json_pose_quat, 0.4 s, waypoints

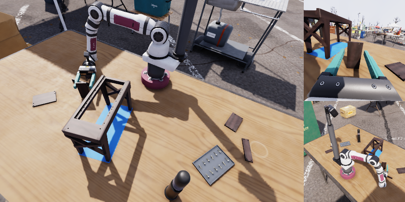R 314 -242 71, 83 56 -1, 56 -83 0, 62. Camera 645 293 619, -59 -28 -76, -49 87 7
{"arm": {"position": [0.314, -0.242, 0.071], "rotation": [0.205, -0.679, -0.208, -0.674], "gripper": 0.062}}

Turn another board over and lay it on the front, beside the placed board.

{"arm": {"position": [0.314, -0.243, 0.071], "gripper": 0.052}}
